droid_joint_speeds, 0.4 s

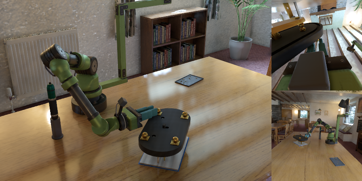R joints 53 61 40 108 -99 -84 -126, 395 78 121, 12 99 5, -99 13 -3, 17. Camera 1268 -612 718, -74 52 -42, 58 81 -2

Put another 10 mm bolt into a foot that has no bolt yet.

[0.00, -0.01, 0.01, 0.00, 0.00, -0.01, 0.02, 0.87]
